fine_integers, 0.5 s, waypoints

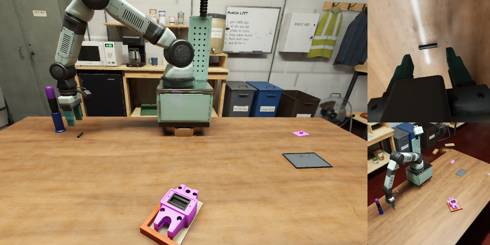R 76 -510 840, 1 0 -100, -100 1 -1, 58. Camera 877 -56 1187, -91 6 -41, 5 100 3
7593,-50963,84010,-22018,22324,-28,5772

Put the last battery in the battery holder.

6495,-52090,82128,-21830,22508,-23,5772
